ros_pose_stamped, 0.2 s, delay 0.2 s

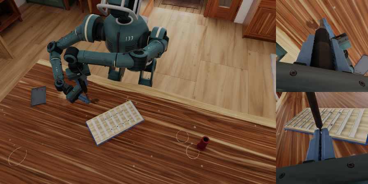R 430 -108 83, 16 97 -18, 99 -17 0, 2. L 435 -96 257, 0 0 -100, 64 -77 -1, 28. Base. Camera 978 407 1072, -57 -20 -80, -32 95 -1
right_pose: {position: {x: 0.4295, y: -0.1084, z: 0.0827}, orientation: {x: -0.585, y: -0.495, z: -0.491, w: 0.414}}
right_gripper: {position: 0.0016}
left_pose: {position: {x: 0.4347, y: -0.0963, z: 0.2566}, orientation: {x: -0.941, y: -0.339, z: 0.001, w: 0.003}}
left_gripper: {position: 0.0284}
base: {forward: 0.0000, left: 0.0000, turn_left: 0.000}

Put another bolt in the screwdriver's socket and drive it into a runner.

right_pose: {position: {x: 0.4294, y: -0.1078, z: 0.0838}, orientation: {x: -0.584, y: -0.495, z: -0.492, w: 0.415}}
right_gripper: {position: 0.0001}
left_pose: {position: {x: 0.4365, y: -0.0974, z: 0.2550}, orientation: {x: -0.993, y: -0.117, z: 0.001, w: 0.000}}
left_gripper: {position: 0.0000}
base: {forward: 0.0000, left: -0.0001, turn_left: 0.000}
